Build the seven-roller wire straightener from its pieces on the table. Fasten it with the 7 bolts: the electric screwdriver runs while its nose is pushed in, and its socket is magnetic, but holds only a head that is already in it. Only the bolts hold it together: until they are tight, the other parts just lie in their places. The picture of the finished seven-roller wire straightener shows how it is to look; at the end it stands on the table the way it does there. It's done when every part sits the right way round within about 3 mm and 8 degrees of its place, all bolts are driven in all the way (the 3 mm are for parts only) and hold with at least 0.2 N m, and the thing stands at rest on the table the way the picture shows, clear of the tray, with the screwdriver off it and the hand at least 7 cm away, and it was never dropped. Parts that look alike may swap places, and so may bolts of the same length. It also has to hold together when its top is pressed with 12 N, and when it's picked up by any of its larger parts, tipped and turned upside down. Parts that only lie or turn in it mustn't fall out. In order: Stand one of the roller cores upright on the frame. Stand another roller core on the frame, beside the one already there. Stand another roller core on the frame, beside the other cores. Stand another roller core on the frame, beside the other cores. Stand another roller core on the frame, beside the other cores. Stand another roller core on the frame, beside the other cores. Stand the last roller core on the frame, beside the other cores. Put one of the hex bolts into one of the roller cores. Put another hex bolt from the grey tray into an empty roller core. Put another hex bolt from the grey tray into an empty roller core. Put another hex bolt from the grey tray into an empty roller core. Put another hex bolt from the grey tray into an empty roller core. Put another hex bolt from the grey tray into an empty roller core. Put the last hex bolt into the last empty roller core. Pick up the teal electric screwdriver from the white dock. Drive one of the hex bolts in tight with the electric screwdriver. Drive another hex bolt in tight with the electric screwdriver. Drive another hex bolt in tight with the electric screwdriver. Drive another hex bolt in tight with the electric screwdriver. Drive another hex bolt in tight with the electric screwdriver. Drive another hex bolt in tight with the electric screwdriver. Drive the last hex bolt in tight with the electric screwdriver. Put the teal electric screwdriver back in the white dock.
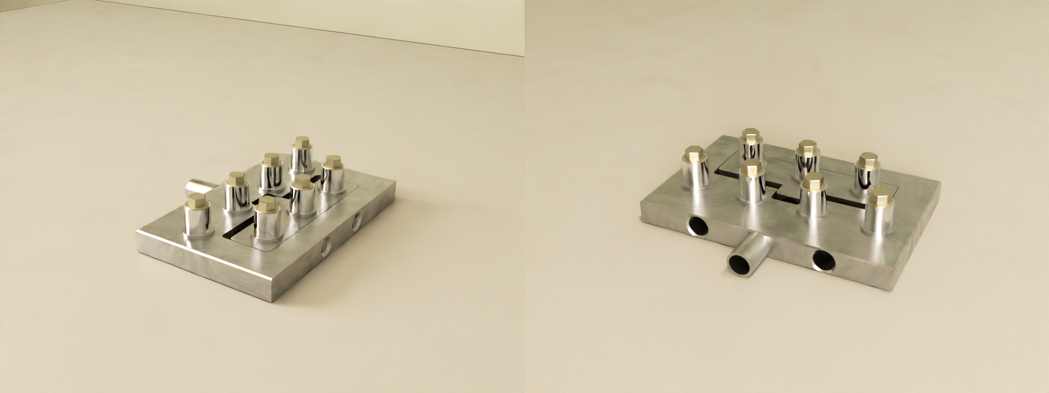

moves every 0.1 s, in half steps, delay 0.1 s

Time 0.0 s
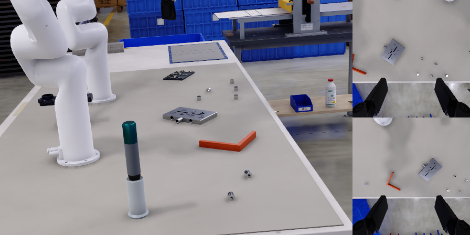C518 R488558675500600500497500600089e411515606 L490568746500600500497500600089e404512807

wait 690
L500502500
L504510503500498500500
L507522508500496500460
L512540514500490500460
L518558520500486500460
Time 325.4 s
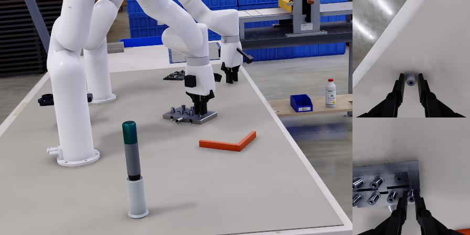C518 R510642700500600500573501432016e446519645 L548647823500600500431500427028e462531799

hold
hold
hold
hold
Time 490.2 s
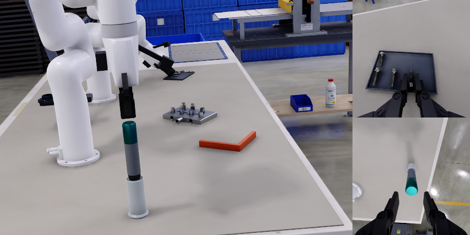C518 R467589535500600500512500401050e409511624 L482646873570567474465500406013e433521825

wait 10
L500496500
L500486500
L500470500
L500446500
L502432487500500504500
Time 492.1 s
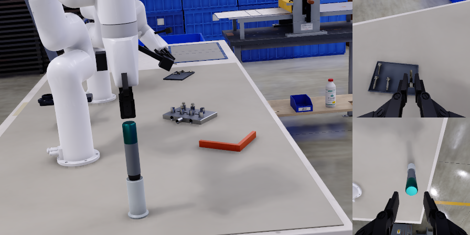C518 R467589535500600500512500401050e409511624 L484628862564573475468495406013e418512809

L517490388497496527500
L517494390497494527500e449502437
L517498390496494530500
L518500395497494529500
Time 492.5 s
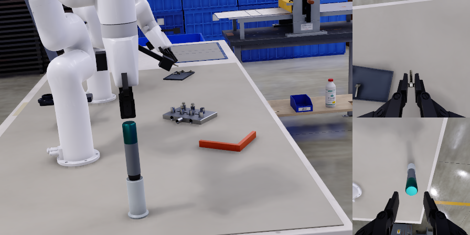C518 R467589535500600500512500401050e409511624 L487626837547585475475486404013e402511791

L518502395497492527500
L516502396497492527500
L517502393499492528500
L518500392499492528500
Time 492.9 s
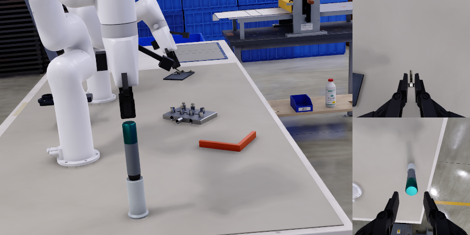C518 R467589535500600500512500401050e409511624 L490627814530592477483481403013e397513785

L517502393498492526500
L518500395498492526500
L515504394499492528500
L518500395499492528500
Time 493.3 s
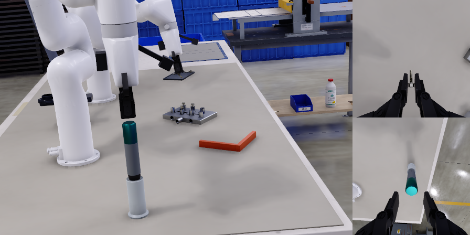C518 R467589535500600500512500401050e409511624 L494627792513597478493479402013e400512783

L514500392499492528500
L515498394501490527500
L516498391501490527500
L516498396501492527500
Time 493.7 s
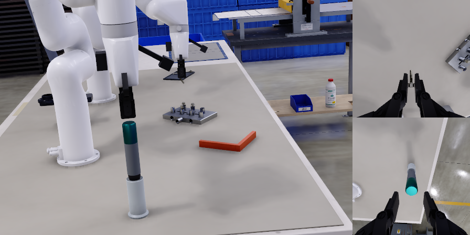C518 R467589535500600500512500401050e409511624 L496627770495598480504480402013e410511786

L516498396502492529500
L516500396504492528500
L517500393504492528500
L518500392504492528500e614532538
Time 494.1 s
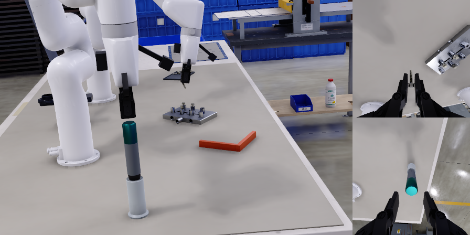C518 R467589535499600500512500401050e409511624 L499627747476595481513484402013e430513794

L518498395504490525500
L518498395505490527500
L518502395505492527500
L519510396505492527500
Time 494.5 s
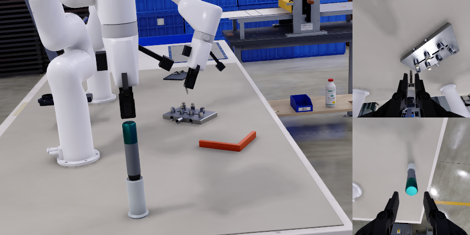C518 R467589535499600500512500401050e409511624 L503626725459590483522492403013e453524795

L514514404506494524500
L512516423505494518500
L509520450502496512500
L506520474501498506500
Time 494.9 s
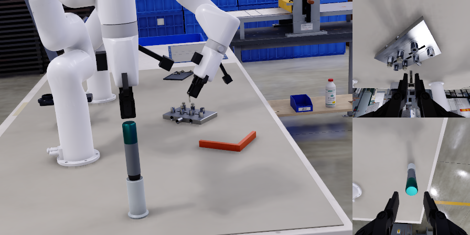C518 R467589535500600500512500401050e409511624 L505630709448584485527499404013e467537787

L501512490
hold
hold
hold
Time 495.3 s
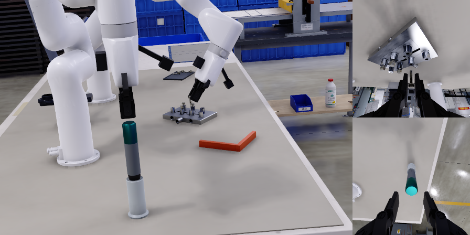C518 R467589535500600500512500401050e409511624 L505632707447583485527500404013e468539785

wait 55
L502502499
L502508499498500501500
L501512502497500499500
L501512502497500499500
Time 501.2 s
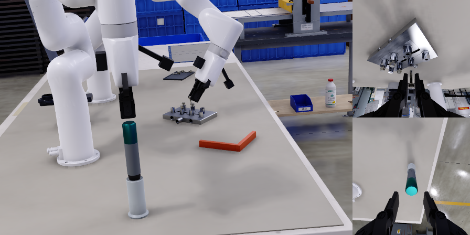C518 R467589535500600500512500401050e409511624 L506632707447583485527499404013e468539785

L502508499497500499500
L500510500
L500510500
L500508500
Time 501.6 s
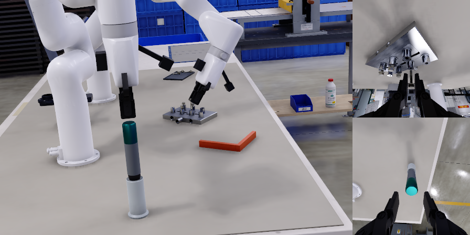C518 R467589535500600500512500401050e409511624 L506635707447583483527497404013e469540786

L500506500
L500504500
L498508501
L498512501
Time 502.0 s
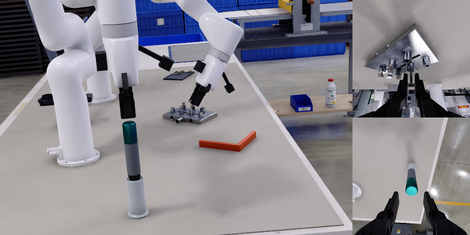C518 R467589535500600500512500401050e409511624 L506635707447583483527497404013e469540786

L500500500
hold
hold
hold
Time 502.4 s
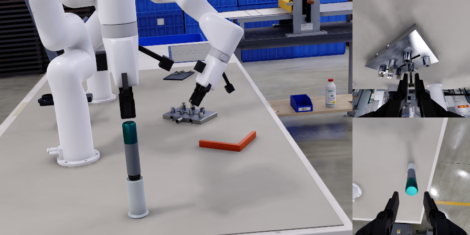C518 R467589535500600500512500401050e409511624 L506635707447583483527498404013e469540786

hold
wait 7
L497502499
L499504498
hold
